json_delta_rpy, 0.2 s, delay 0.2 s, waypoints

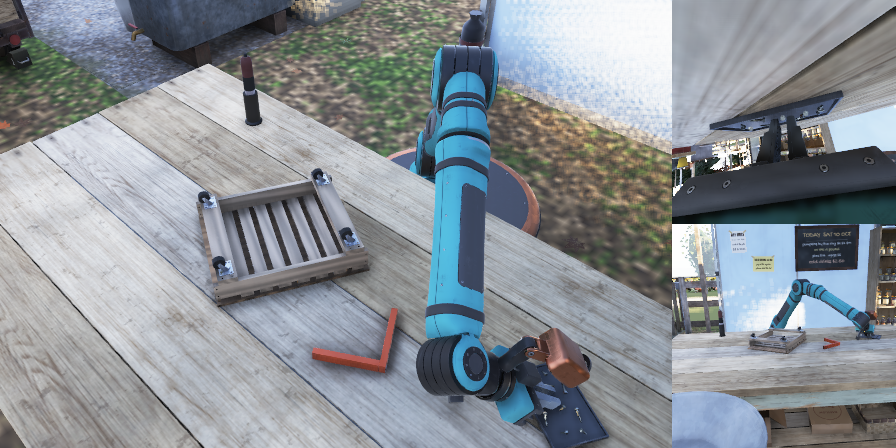R 656 641 20, -64 49 -59, -61 -79 1, 10. Base. Camera 1260 757 889, -52 -52 -68, -69 72 -1

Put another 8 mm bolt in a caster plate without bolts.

{"arm": {"position": {"x": -0.5, "y": -0.5, "z": -0.8}, "rotation": {"roll": -0.3, "pitch": -0.2, "yaw": -0.7}, "grip": 0.10}, "base": {"forward": -0.6, "left": -0.1, "turn_left": 0.0}}
